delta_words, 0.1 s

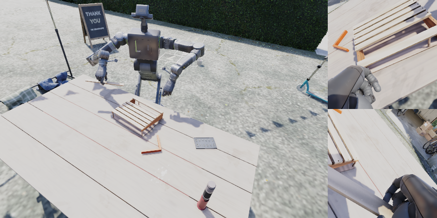R -439 757 1183, 0 100 1, -11 0 -99, 12, tips 16 28 106, 17 66 107, 6 45 63, -10 43 56, -22 42 51. L 59 819 1163, -5 97 25, 47 -20 86, 21, tips 16 -21 107, 17 -72 108, 6 -44 74, -10 -40 66, -21 -39 60. Base. Camera 948, 3 65 76, 100 -5 0

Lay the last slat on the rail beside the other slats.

R right 1 near 1 tipaway 0 close 12t501505499i501493497m500499501r500500500l500500500 L right 1 down 1 tipaway 0 open 1t500500500i500500500m500500500l500500500 B518559457
